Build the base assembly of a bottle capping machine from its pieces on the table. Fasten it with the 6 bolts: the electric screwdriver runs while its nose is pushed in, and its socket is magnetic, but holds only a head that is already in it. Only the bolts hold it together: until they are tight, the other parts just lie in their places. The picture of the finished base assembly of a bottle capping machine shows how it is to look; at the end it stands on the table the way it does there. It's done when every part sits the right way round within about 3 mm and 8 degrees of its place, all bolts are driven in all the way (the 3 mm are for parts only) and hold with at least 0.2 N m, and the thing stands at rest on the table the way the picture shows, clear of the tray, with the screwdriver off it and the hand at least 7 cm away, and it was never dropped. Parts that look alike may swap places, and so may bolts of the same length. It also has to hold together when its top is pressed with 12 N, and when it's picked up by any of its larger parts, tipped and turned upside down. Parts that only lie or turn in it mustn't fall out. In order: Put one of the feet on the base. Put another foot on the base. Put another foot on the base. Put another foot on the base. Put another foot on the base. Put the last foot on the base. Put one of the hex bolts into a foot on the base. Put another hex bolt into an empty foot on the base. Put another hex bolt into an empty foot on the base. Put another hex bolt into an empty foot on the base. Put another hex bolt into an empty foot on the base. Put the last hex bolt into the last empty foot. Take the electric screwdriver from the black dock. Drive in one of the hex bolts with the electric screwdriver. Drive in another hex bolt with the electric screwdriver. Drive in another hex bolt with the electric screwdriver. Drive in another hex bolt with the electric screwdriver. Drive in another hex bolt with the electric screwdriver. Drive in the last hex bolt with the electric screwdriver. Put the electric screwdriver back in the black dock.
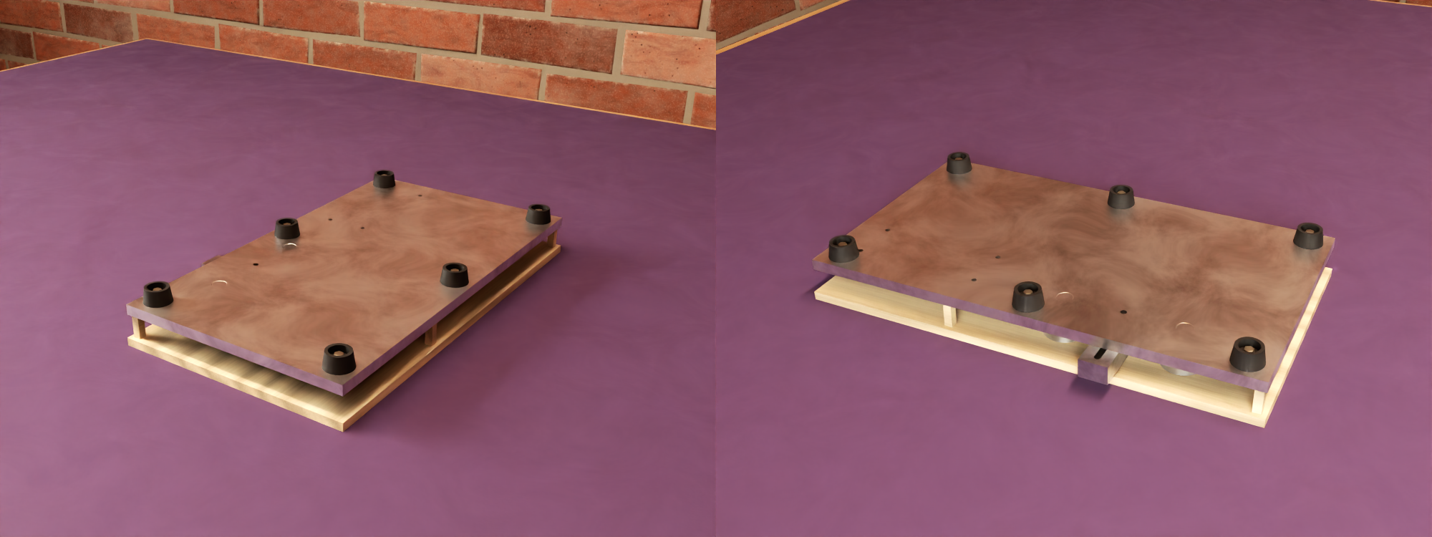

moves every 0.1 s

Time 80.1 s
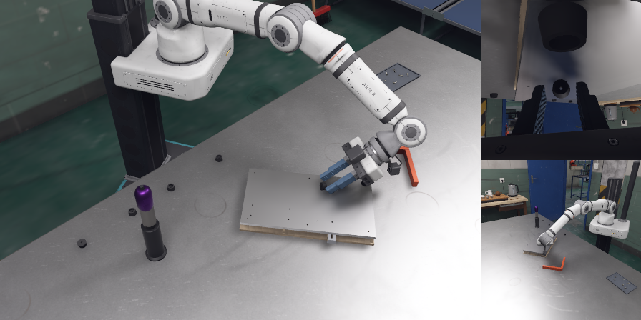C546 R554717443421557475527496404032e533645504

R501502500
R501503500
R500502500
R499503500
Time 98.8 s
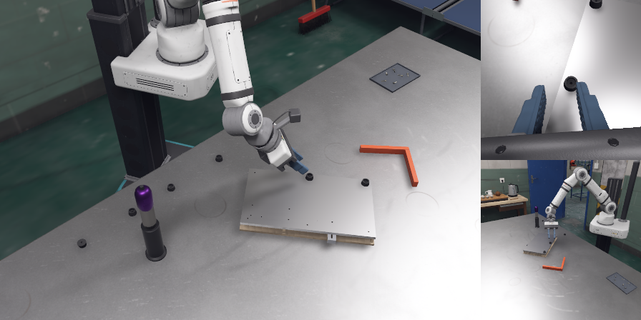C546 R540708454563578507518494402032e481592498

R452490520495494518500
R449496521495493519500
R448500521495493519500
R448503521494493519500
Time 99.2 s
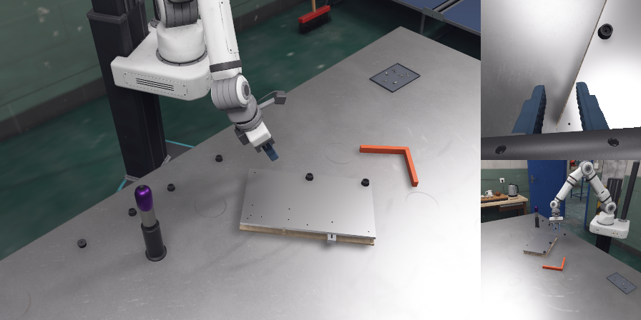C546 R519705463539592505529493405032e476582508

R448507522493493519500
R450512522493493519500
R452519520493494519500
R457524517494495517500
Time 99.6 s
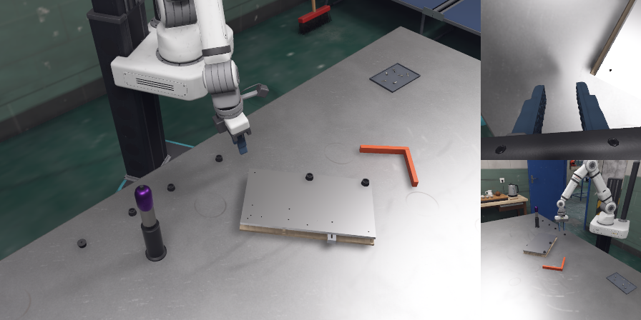C546 R499710472515599498539493408032e473576514

R464528514495495513500
R474527511496496510500
R483523507497498506500
R492517504498499503500
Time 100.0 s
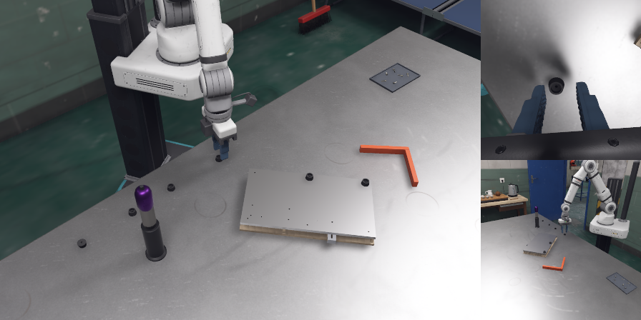C546 R488720476501600493545493411032e474579511

R496511502
R499505501500500501500
hold
hold
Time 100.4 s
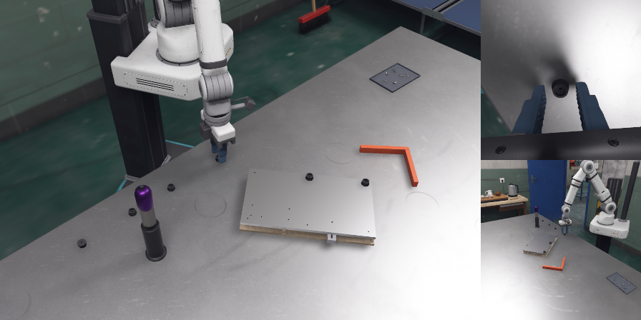C546 R487723477500600492545493411032e475580509

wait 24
R500502500
R500504501
R500506501
R500505500
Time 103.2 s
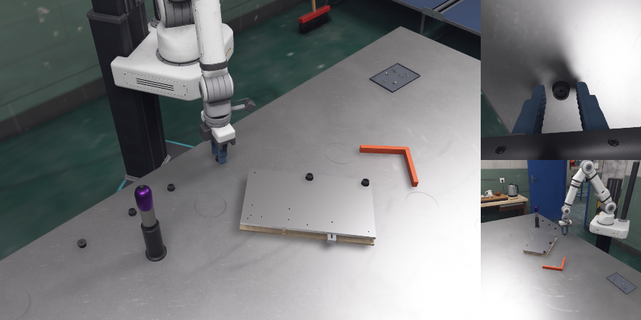C546 R487725477499600492545494411032e475581508

R500504500500500500496
hold
R500500500500500500496
R500500500500500500496
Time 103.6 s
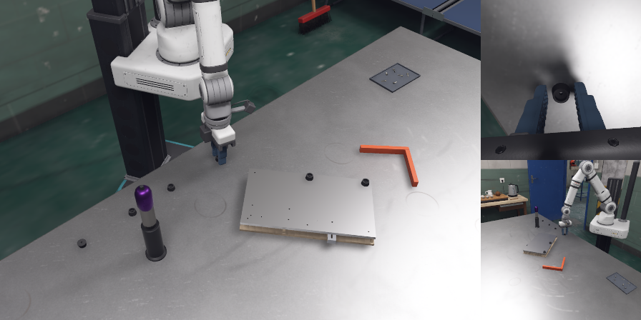C546 R487726477499600492545493411028e476582507

hold
R500500500500500500496
R500499500500500500496
hold
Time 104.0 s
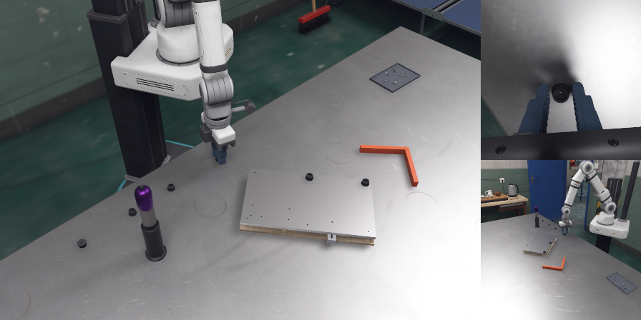C546 R487726477499600492545493411021e475582507

R500500500500500500496
R500500500500500500496
hold
R500500500500500500496
hold
R500500500500500500496
R500500500500500500505
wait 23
R500498500
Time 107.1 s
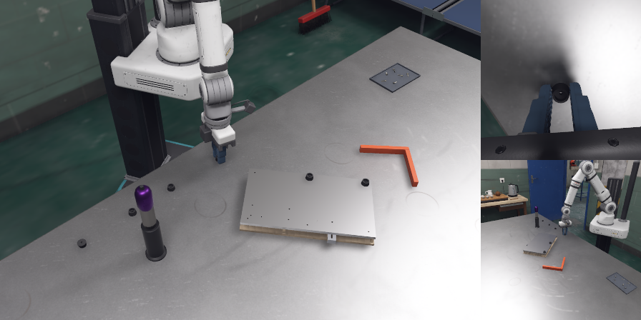C546 R487726477499600492545494411018e476582507

R500494500
R504485497
R508475493
R517468486
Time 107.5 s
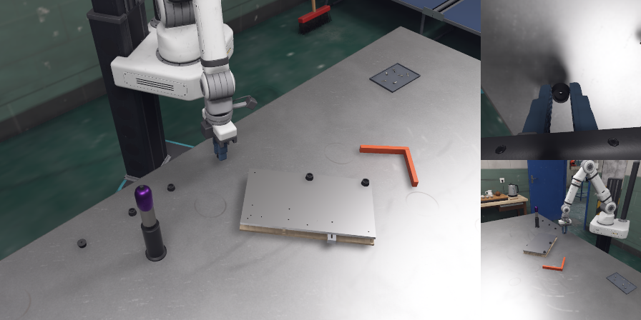C546 R488722476499600492545493411018e475579511

R526467479
R534475473
R539485469500499500500
R538497471
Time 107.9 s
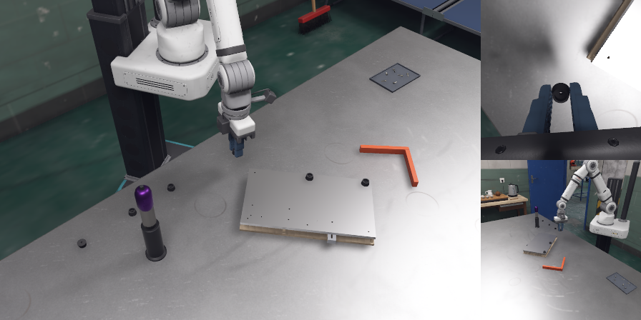C546 R501710466499600492545494411018e479578514

R535505475
R525510483
R516512489
R507510495
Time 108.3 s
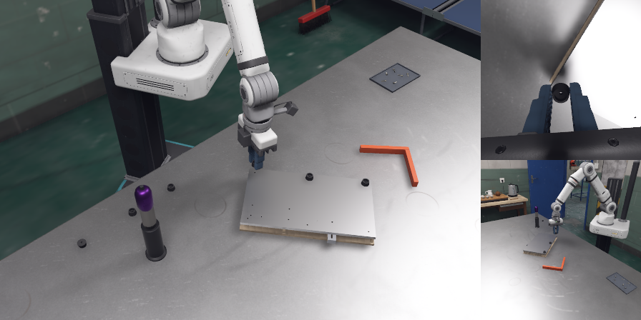C546 R511713458499600493546494411018e485584508

R503506498
hold
R500500500
hold
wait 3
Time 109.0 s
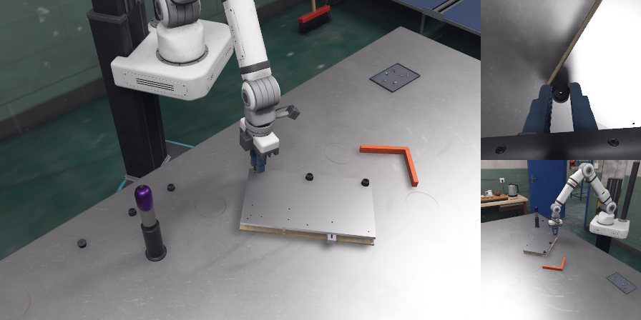C546 R512715458499600492546493411018e486585507

hold
R500500500
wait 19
R498502500
R497505499
R496507499
R496507499
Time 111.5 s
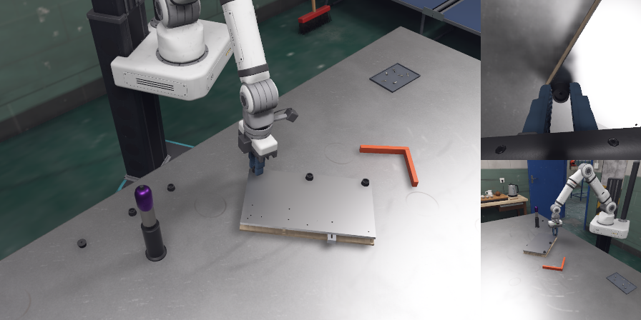C546 R511717457500600492546493411018e486586506

R497505499
R499504500
R500502500
R500500500500500500514
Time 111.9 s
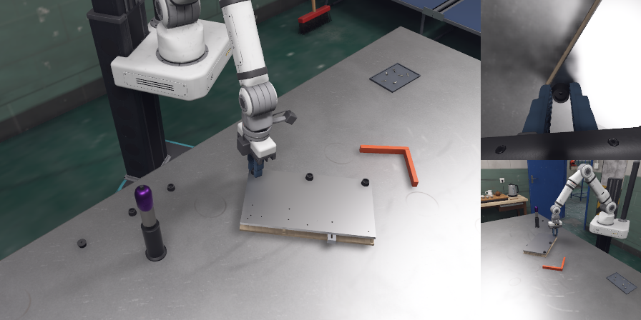C546 R511718457499600492546493411018e486587505

hold
hold
R500500500
hold
hold
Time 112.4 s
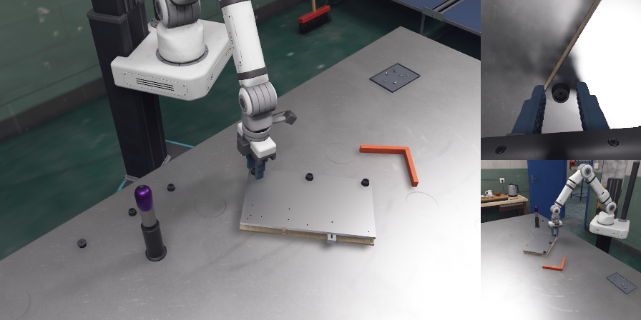C546 R511718457500600492546493411032e486587505

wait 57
R500498500
R500495500
R497490499500501500500
R492483498
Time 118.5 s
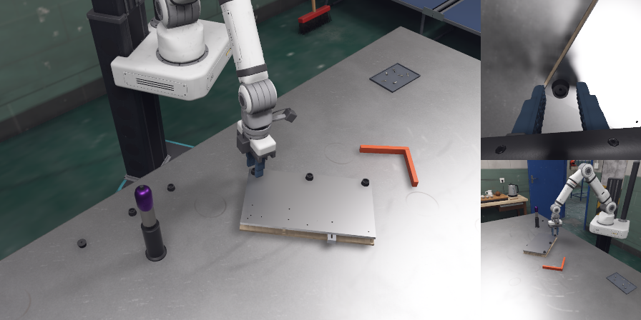C546 R510715457499600492545493411032e485586506

R482479495500503500500
R471478491500506500500
R461483487500508500500
R455487484500509500500
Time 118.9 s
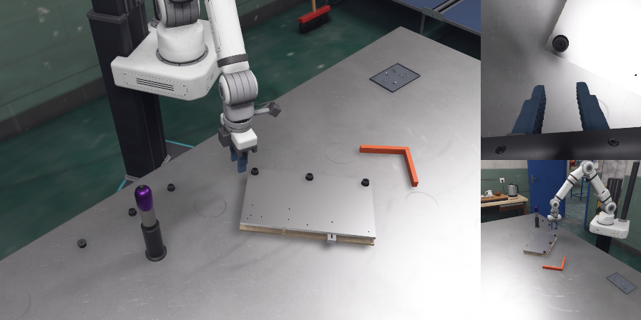C546 R498708453499600492538493408032e478582508

R452492482500510500500
R451494481500510500500
R450498481500510500500
R449500482500510501500
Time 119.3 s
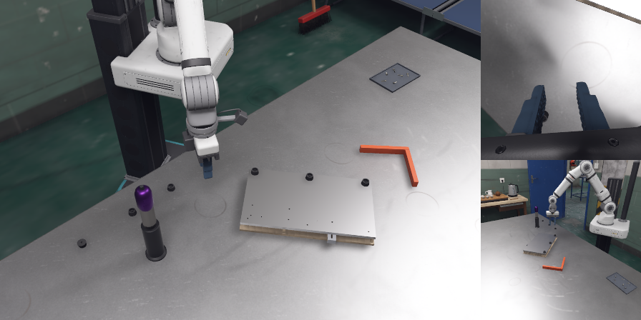C546 R479706445499600493524493403032e468581506

R449503482500510501500
R450505481500510501500
R450507481500510500500
R451508481500510500500
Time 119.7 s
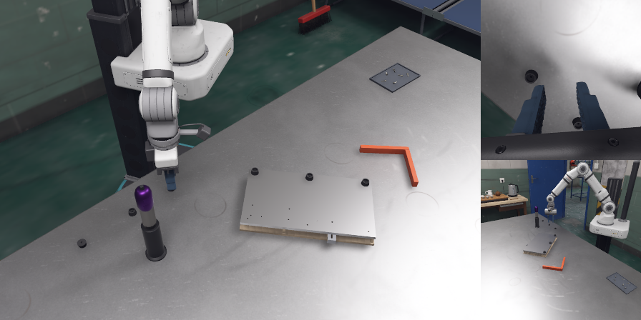C546 R459708438497600493510494401032e458584501

R452512482500510500500
R455516484500509501500
R460520487500508501500
R468522491499507501500
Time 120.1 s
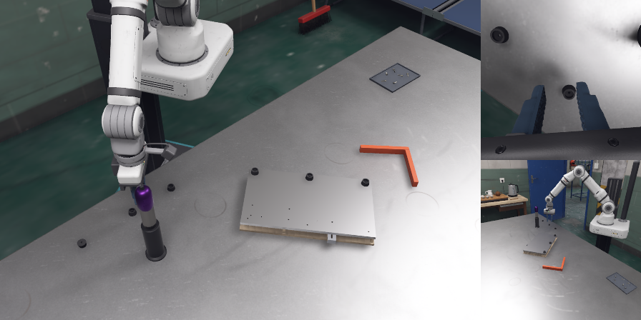C546 R442715431496600494498494400032e449591495

R477521494499505500500
R487518496
R493513497500501500500
R498508499
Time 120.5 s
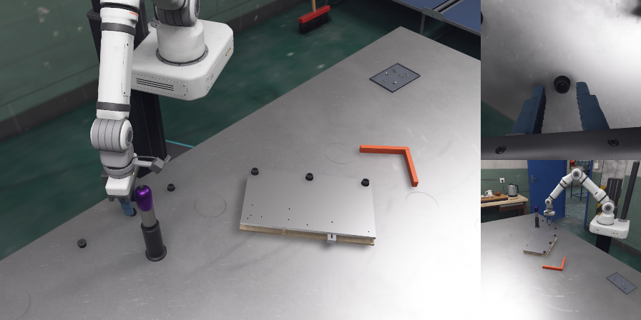C546 R437721430496600494495494400032e445596490

R499503500
hold
R500500500
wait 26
R500502500
R500505499
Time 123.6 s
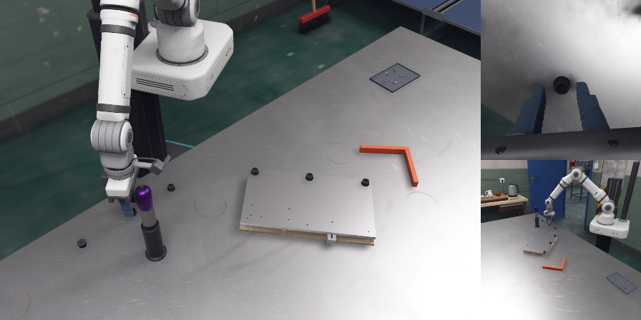C546 R437722430496600494495493400032e445597490

R500507499
R501507499
R501506500
R501505500500500500496
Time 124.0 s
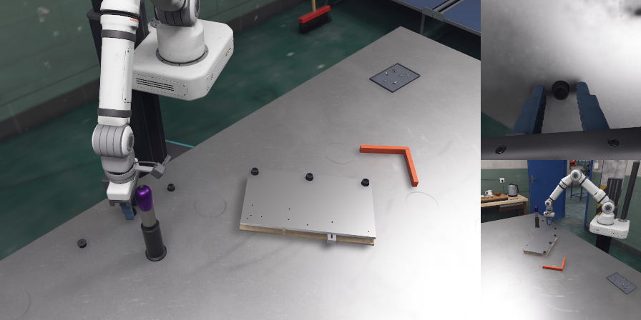C546 R438725429496600494495493400032e445598489

R500503500
R500501500500500500496
R500500500500500500505
R500500500500500500505
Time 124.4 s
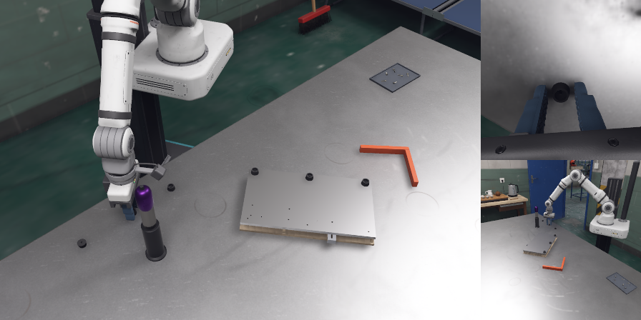C546 R438726429496600494495493400027e444599488

hold
R500500500500500500496
hold
R500499500500500500496
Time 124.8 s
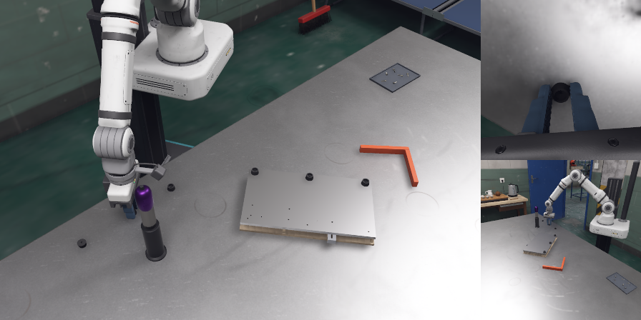C546 R438726429496600494495493400019e444599488

hold
R500500500500500500496
R500500500500500500505
hold
hold
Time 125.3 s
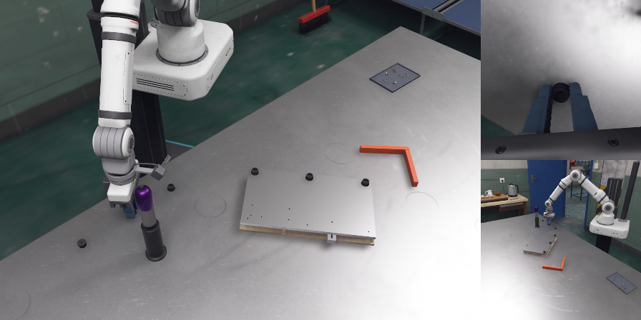C546 R438726429496600494495493400018e444599488

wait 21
R500498500
R500495500
R502487502
R506477504
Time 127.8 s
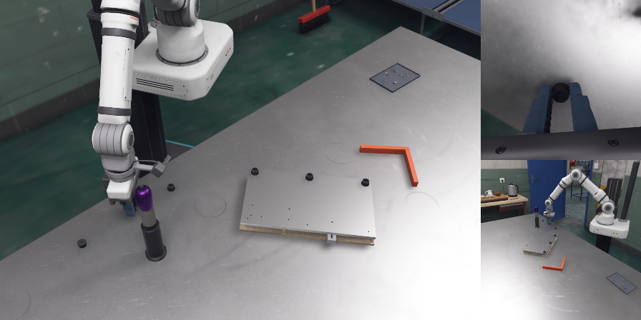C546 R438722430496600494495493400018e445598489

R514467506
R522460510
R531460513
R539464515
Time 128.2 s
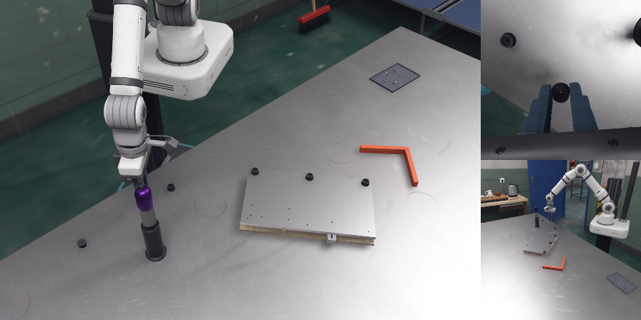C546 R446709433496600493495493400018e450588498

R545471514
R549477513
R551482509
R553487503
